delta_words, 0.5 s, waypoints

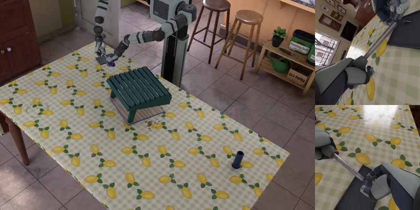R -310 1405 2004, 64 75 -16, -71 51 -48, 0, tips 15 34 90, 16 44 91, 6 38 53, -8 36 47. L -250 1414 1870, -1 98 -18, 93 7 35, 0, tips 29 -53 87, 16 -30 58, 5 -29 58, -7 -27 53. Base. Camera 1449, 5 69 73, 100 -7 0

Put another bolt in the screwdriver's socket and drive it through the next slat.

R left 1 near 2 tipaway 0 open 1t502513494i504484485m500500500r500500500 L up 1 away 1 tipaway 0t499499499i502492489m499491493r499491490 B500500500
